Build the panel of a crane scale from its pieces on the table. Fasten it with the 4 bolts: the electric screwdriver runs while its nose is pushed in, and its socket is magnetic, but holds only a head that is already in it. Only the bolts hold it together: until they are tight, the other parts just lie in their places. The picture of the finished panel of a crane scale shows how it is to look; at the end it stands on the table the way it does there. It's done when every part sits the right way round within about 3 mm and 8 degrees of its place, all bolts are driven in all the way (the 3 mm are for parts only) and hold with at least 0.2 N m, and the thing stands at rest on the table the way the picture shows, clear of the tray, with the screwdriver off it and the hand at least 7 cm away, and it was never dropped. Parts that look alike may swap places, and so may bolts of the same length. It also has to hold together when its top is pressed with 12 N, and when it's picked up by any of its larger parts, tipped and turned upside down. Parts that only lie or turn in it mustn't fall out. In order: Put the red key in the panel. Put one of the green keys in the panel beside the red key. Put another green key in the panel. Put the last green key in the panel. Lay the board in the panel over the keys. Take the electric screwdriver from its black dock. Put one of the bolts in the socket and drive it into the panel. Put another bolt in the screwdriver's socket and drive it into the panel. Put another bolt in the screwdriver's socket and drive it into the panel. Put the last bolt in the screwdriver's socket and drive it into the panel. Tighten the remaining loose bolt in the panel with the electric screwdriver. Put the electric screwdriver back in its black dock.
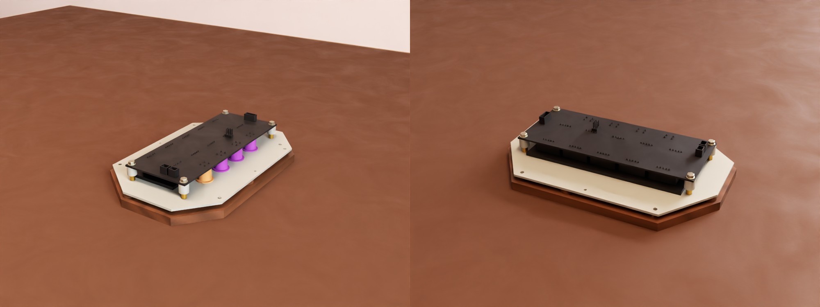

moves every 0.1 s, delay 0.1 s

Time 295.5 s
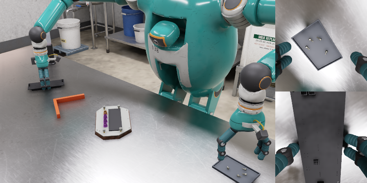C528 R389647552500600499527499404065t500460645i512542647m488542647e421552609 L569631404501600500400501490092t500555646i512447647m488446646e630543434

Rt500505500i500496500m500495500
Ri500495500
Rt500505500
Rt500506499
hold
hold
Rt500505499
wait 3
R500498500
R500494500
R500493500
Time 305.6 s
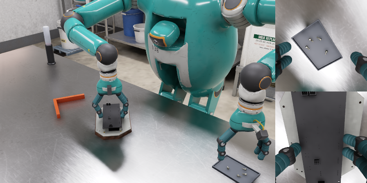C528 R473641475501600500599499510063t500461646i512541647m488541647e432573537 L569631404501600500400501490092t500555646i512447647m488446646e630543434

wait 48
R499501499
hold
R500500500
R501500501
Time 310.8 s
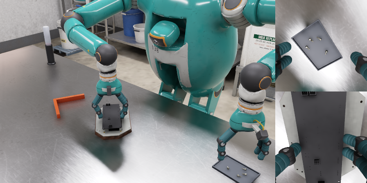C528 R473642474501600500599499510063t500461646i512541647m488541647e432573536 L569631404501600500400501490092t500555646i512447647m488446646e630543434

R501500501
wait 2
R499500500
hold
R499501500
R500501499
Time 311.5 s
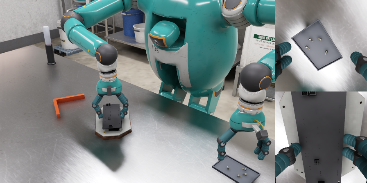C528 R473642475501600500599499510063t500461646i512541647m488541647e432573537 L569631404501600500400501490092t500555646i512447647m488446646e630543434

hold
R501500499
R501500500
R500500501
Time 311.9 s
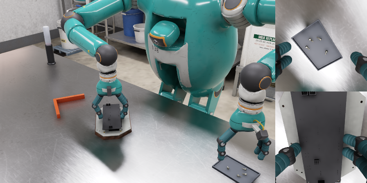C528 R473642474501600500599499510063t500461646i512541647m488541647e432573536 L569631404501600500400501490092t500555646i512447647m488446646e630543434

hold
hold
R500501500
hold
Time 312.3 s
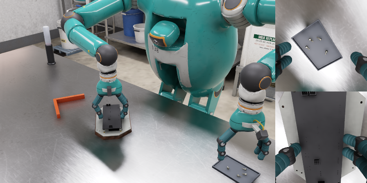C528 R473642475501600500599499510063t500461646i512541647m488541647e432573537 L569631404501600500400501490092t500555646i512447647m488446646e630543434

R500500500
hold
hold
hold
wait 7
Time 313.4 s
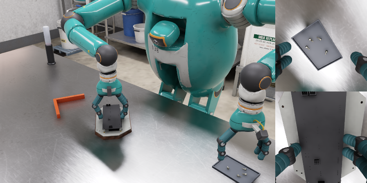C528 R473642475501600500599499510062t500461646i512540647m488540647e432573537 L569631404501600500400501490092t500555646i512447647m488446646e630543434

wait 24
Rt500507499i500494499m500494499
Rt500513498i500490499m500490499
R500501500t500511498i500492499m500492499
Rt500503500i500498500m500498500
Rt500498500i500502500m500502500
hold
hold
Rt500499500i500502500m500502500
Rt500497500i500503500m500503500
Ri500502500
Rt500496500m500501500
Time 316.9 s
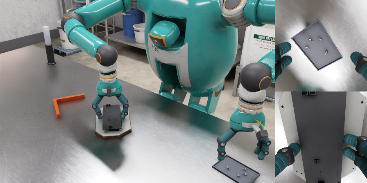C528 R473642475501600500599499510072t500455646i512544647m488544647e432573537 L569631404501600500400501490092t500555646i512447647m488446646e630543434

Rt500498500
Rt500496500i500503500m500503500
hold
Rt500497500
hold
R500499500t500498500i500502500m500502500
R500494500
R500489500t500497500i500503500m500503500
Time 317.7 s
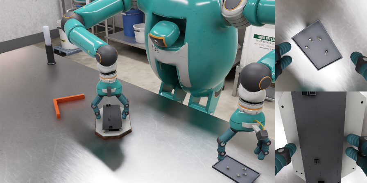C528 R473642475501600500599499510079t500451646i512547647m488548647e432573537 L569631404501600500400501490092t500555646i512447647m488446646e630543434

R499482502
R499476506i500502500
R499473510e491482506
R498476512
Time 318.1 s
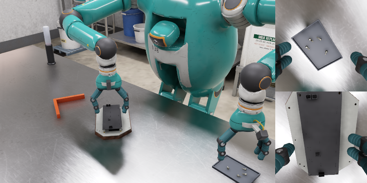C528 R472632477501600500599499510083t500449646i512549647m488549647e429567538 L569631404501600500400501490092t500555646i512447647m488446646e630543434

R498483510
R499489506
hold
hold
